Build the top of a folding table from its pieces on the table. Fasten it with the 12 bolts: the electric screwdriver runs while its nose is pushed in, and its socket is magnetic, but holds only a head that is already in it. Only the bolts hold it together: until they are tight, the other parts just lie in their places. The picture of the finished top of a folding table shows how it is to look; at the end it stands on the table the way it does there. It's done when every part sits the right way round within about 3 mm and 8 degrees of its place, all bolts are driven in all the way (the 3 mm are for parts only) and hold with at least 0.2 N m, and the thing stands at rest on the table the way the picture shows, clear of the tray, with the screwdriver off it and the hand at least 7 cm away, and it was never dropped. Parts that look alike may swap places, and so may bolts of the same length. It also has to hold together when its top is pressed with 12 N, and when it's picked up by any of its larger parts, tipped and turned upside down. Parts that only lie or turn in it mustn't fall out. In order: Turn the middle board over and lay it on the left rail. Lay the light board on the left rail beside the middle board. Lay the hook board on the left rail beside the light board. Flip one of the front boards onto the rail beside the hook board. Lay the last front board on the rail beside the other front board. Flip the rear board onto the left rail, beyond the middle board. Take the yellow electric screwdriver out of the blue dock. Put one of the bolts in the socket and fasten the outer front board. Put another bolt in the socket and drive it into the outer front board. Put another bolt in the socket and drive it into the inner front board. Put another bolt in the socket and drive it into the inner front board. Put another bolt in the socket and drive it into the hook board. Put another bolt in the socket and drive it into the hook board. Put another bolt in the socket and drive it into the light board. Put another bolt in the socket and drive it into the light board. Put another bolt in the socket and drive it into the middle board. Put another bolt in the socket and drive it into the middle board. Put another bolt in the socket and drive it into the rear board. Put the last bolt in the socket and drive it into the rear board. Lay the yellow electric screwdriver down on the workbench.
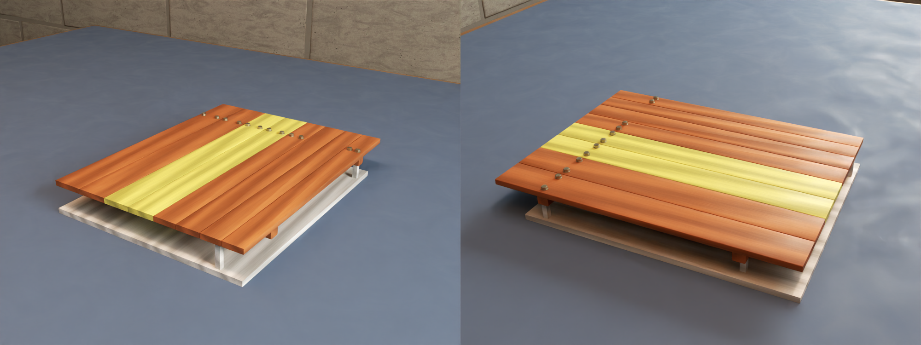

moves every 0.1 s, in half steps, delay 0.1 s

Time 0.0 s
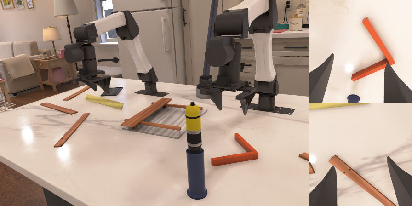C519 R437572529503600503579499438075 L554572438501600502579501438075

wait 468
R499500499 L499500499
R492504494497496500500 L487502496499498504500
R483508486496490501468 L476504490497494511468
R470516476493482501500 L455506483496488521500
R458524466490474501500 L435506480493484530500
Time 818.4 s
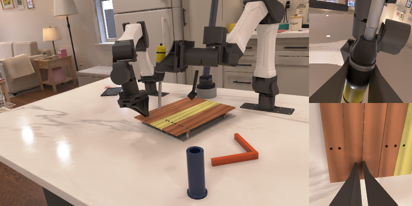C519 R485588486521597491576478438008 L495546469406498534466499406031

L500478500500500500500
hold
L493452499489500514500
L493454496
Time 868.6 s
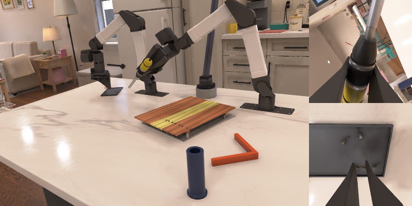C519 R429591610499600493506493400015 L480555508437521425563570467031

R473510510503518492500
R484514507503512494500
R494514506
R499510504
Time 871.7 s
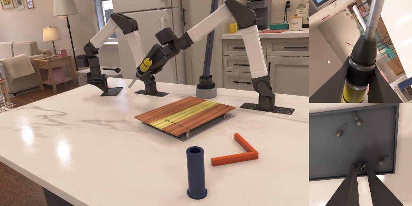C519 R425597612503600494496494400015 L480555508437521425563570467031

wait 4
R501512501
R501516501
hold
hold
hold
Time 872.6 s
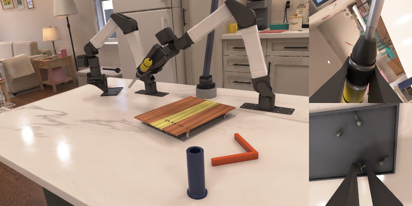C519 R425597612503600494496494400015 L480555508437521425563570467031

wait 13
R501512501
R500508503
R500500503
R499486501500500500500
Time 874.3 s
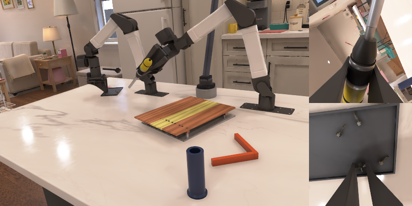C519 R425597612503600494496494400015 L480555508437521425563570467031

R497476500
R494474503
R496478504501500504500
hold
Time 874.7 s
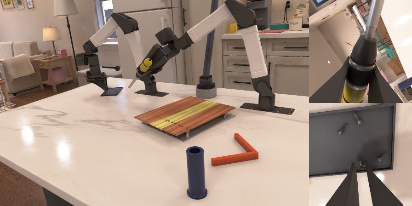C519 R425594612504600493496494400015 L480555508437521425563570467031

hold
hold
R500494500
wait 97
R504496499500502500500
R510498493500504500500
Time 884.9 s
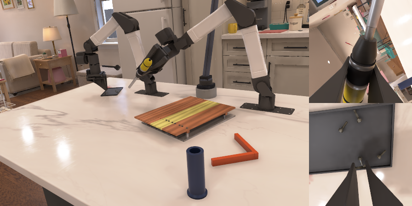C519 R425593612502600494496494400015 L480555508437521425563570467031

R521502484500506497500
R531510480500510497500
R530514479501510499500
R524516484501508499500
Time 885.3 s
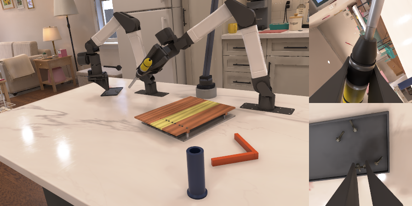C519 R428593609503600494492494401015 L480555508437521425563570467031

R513516490
R506516494
R501512499
R500508500
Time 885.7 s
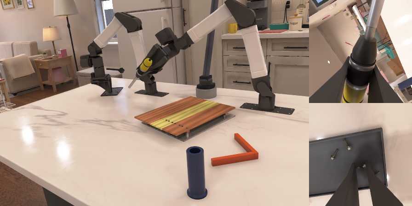C519 R431597607504600494488494401015 L480555508437521425563570467031

R500506500
hold
hold
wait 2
R500504500501500499514
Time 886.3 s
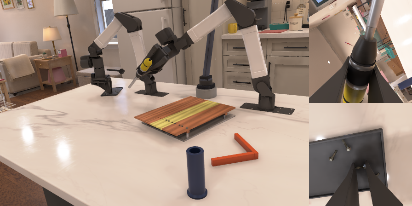C519 R431597607504600494488494401015 L480555508437521425563570467031

R500504500501500499506
R500504503503500500497
R500504503
R501504504501500499497
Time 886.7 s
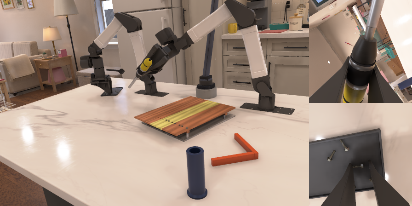C519 R431597606504600494488494401025 L480555508437521425563570467031

hold
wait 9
R501498501
R501490501500502500500
R501484501500508500500
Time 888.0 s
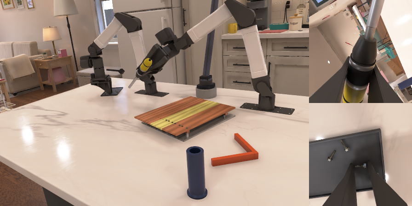C519 R432597606504600494488494401021 L480555508437521425563570467031

R499478499501514501500
R499480499501524501500
R499486499503532500500
R501492499501538499500
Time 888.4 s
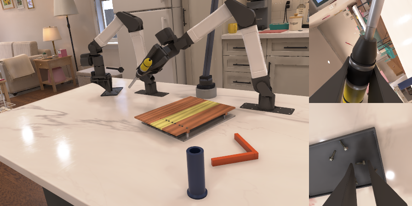C519 R432594606504600494476495403021 L480555508437521425563570467031

R501494499501538499497
R501496499501538499508
R504498496501538499500
R507498496500540497497
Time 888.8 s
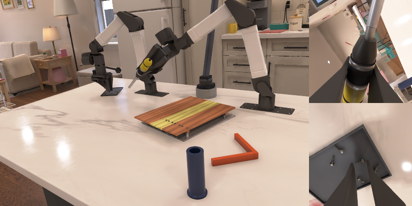C519 R431594606503600494452496412019 L480555508437521425563570467031

R506496497500540497500
R503496500501540496497
R501498499501540499500
R501498499501538499497
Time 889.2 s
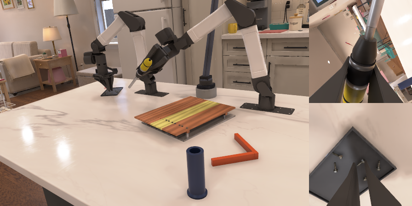C519 R432593605503600494430497429013 L480555508437521425563570467031

R503498500500538497500
R500498503500540497500
R500498503501540499500
R499498501501538499500
